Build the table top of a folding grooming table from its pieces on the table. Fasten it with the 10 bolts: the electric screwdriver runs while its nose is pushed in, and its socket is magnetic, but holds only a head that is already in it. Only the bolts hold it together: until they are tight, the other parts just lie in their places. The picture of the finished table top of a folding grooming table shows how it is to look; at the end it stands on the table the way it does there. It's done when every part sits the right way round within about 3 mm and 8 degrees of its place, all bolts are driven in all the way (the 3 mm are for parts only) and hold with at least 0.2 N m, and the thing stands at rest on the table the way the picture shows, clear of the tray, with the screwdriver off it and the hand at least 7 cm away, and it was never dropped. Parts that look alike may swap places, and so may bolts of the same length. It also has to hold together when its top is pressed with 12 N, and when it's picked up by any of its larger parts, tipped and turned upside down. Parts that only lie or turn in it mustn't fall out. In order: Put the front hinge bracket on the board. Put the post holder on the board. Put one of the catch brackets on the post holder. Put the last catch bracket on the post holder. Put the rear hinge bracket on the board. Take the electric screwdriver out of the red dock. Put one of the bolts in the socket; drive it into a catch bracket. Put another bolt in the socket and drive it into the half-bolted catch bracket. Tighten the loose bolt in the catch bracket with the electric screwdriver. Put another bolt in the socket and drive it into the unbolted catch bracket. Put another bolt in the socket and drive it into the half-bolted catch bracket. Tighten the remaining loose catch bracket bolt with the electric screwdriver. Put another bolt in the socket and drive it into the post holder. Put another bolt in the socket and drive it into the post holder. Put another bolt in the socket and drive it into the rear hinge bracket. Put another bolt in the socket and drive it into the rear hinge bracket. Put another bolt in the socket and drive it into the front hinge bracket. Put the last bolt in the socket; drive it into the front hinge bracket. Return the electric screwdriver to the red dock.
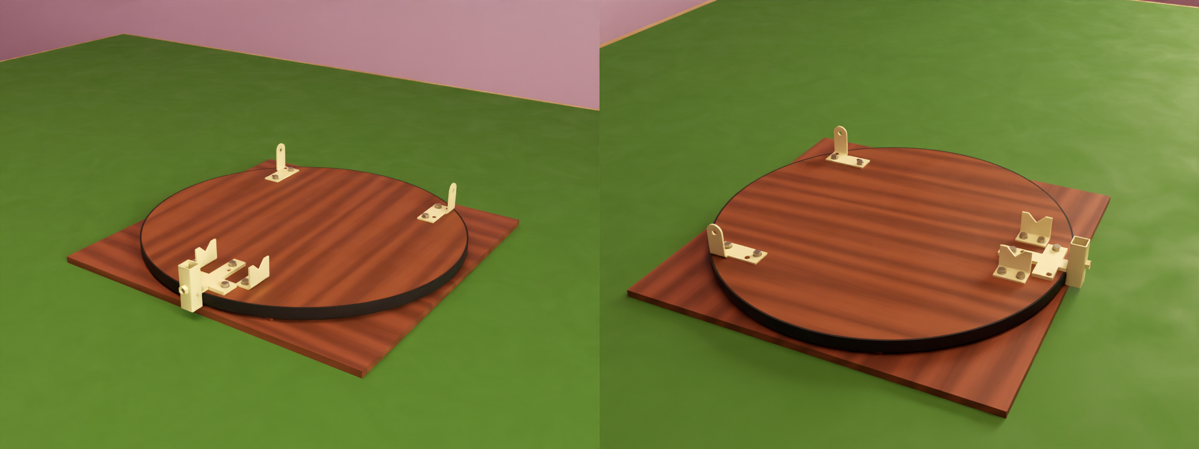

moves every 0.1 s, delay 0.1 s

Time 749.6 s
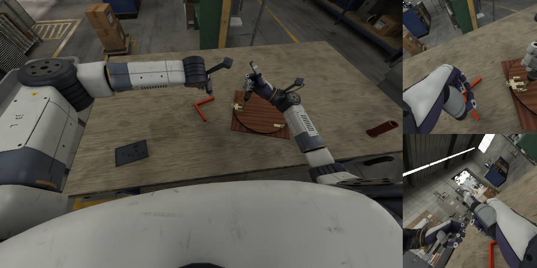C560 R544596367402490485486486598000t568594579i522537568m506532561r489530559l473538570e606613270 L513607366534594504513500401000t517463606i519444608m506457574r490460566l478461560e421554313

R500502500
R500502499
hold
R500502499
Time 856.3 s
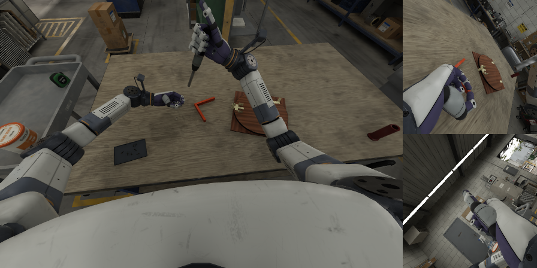C560 R496546353431462439448468579000t568594579i522537568m506532560r489529558l473537569e577610299 L481622360585522452458472413000t517462606i519444608m506457574r490460566l479461560e398591287

B497444538
B495440541
B494435544
B492435544
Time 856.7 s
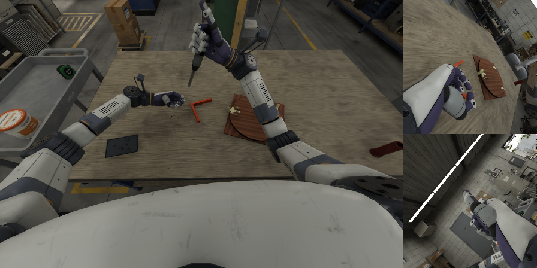C560 R496546353431462439448468579000t568594579i522537568m506532560r489529558l473537569e576610299 L481622359585522452458472413000t517462606i519444608m506457574r490460566l479461560e397591287

B489435544
B488441540
B487447537
B487455532
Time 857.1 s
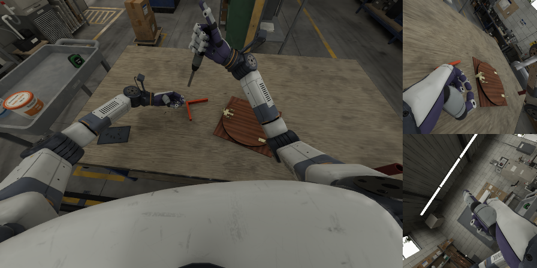C560 R496546353431462439448468579000t568594579i522537568m506532560r489529558l473537569e575610299 L481622360585522452459472413000t517462606i519444608m506457574r490460566l479461560e396591287

B490465525
B493475518
B495486510
hold
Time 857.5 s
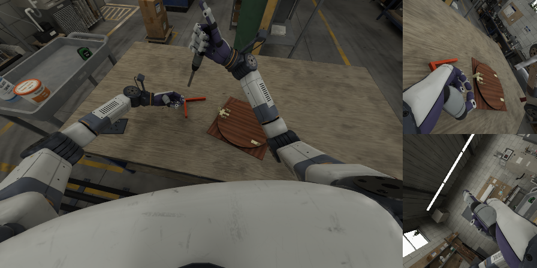C560 R495546353431462439448468579000t568594579i522537568m506532560r489529558l473537569e575610299 L481622360585522452459472413000t517462606i519444608m506457574r490460566l479461560e396591287

hold
hold
hold
hold
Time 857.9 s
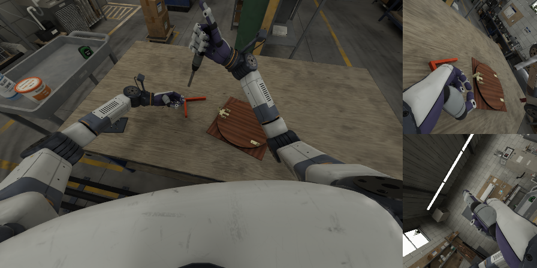C560 R496546353431462439448468579000t568594579i522537568m506532560r489529558l473537569e577610299 L481622360585522452458472413000t517462606i519444608m506457574r490460566l479461560e397591287

hold
hold
hold
hold
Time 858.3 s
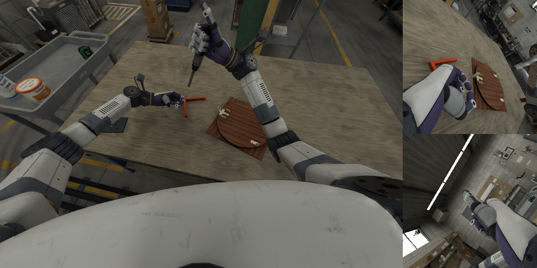C560 R496546353431462439448468579000t568594579i522537568m506532560r489529558l473537569e576610299 L481622360585522452458472413000t517462606i519444608m506457574r490460566l479461560e397591287

hold
hold
hold
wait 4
L495500501500497504500
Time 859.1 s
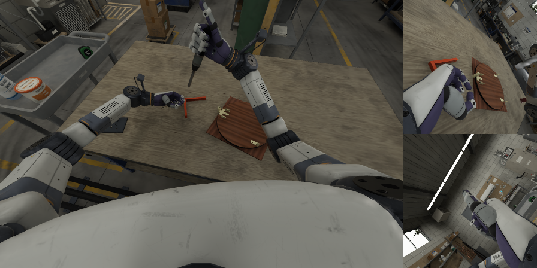C560 R496546353431462439448468579000t568594579i522537568m506532560r489529558l473537569e576610299 L481622360585522452458472413000t517462606i519444608m506457574r490460566l479461560e397591287

L488501503500492510500
L481503505501487516500
L476505507501482521500
L474505508501481524500
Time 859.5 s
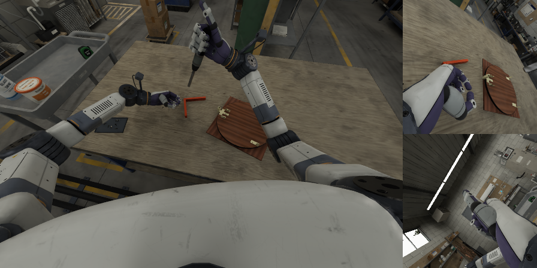C560 R496546353431462439448468579000t568594579i522537568m506532560r489529558l473537569e576610299 L476624362586536464475467409000t517462606i519444608m506457574r490460566l479461560e391586285

L474505509501480524500
L475506509501481523500
L477506509501482522500
L477506510501482523500
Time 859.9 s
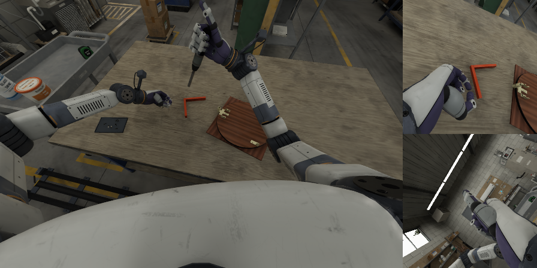C560 R496546353431462439448468579000t568594579i522537568m506532560r489529558l473537569e576610299 L465628366576564487512466407000t517462606i519444608m506457574r490460566l479461560e382568286

L476506512501480524500
L475507513501479525500
L475507513501478526500e516495518
L477509511501478526500
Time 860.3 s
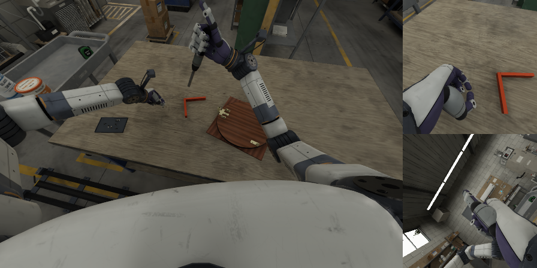C560 R496546353431462439448468579000t568594579i522537568m506532560r489529558l473537569e576610299 L454631372551586506547478414000t517462606i519444608m506457574r490460566l479461560e384560289

L478509510501479525500
L480512509500482522500
L487519506500488515500
L494525502500494507500e515512509
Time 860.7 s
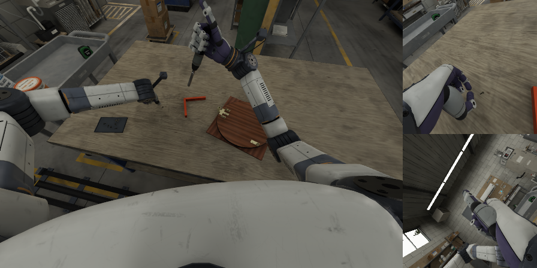C560 R496545353431462439448468579000t568594579i522537568m506532560r489529558l473537569e576610299 L443635376519597517571499430000t517462606i519444608m506457574r490460566l479461560e392560297

L497525500
L498519500500499501500
L500512499
hold
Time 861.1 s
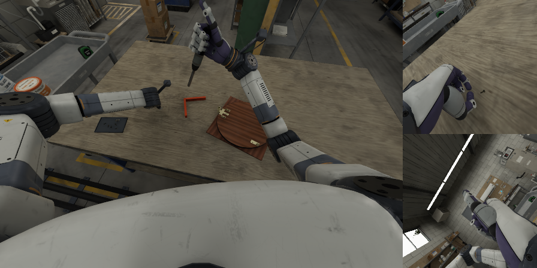C560 R496545353431462439448468579000t568594579i522537568m506532560r489529558l473537569e576610299 L442645376514597517574501432000t517462606i519444608m506457574r490460566l479461560e397565300

hold
hold
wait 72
L503503504500501500500
L507508511500503500500
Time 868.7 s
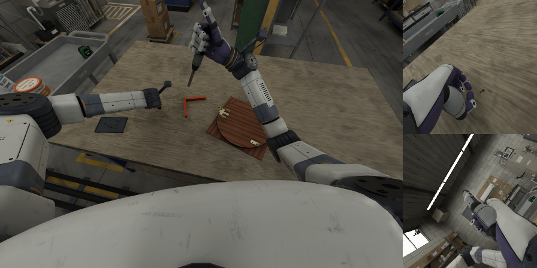C560 R496545353431462439448468579000t568594579i522537568m506532560r489529558l473537569e576610299 L442645377514597518574501432000t517462606i519444608m506457574r490460566l479461560e397565300

L508513512500503500500
L506515508500502500500
L503511503
L501505500
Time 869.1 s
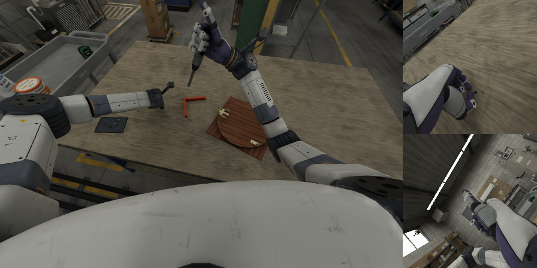C560 R496545353431462439448468579000t568594579i522537568m506532560r489529558l473537569e576610299 L445649380515597517571501430000t517462606i519444608m506457574r490460566l479461560e401568301

hold
hold
hold
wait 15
L500502500
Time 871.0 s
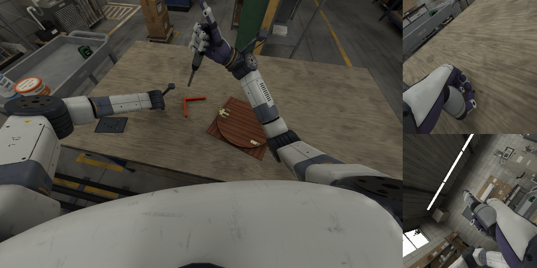C560 R496545353431462439448468579000t568594579i522537568m506532560r489529558l473537569e576610299 L445651380515597517571501430000t517462606i519444608m506457574r490460566l479461560e402569302

L500503500
L500504500
L501504501e503499502
L501505500
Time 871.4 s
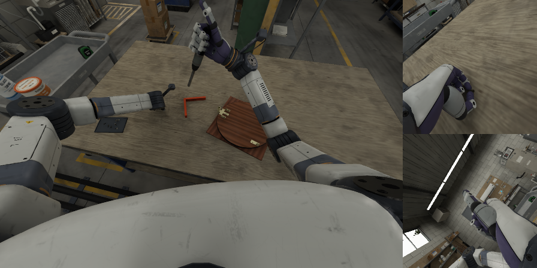C560 R496545353431462439448468579000t568594579i522537568m506532560r489529558l473537569e576610299 L445652381515597517571501430000t517462606i519444608m506457574r490460566l479461560e402570302

L500504500
L500500500
hold
hold
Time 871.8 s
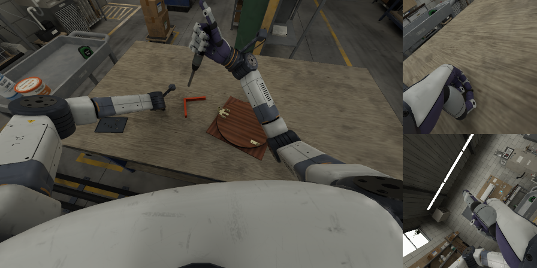C560 R496545353431462439448468579000t568594579i522537568m506532560r489529558l473537569e576610299 L446653381515597517571501430000t517462606i519444608m506457574r490460566l479461560e403570302

hold
hold
hold
hold
hold
hold
Lt500501501
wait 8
L499499500
L499498500
L499497500
L499497500
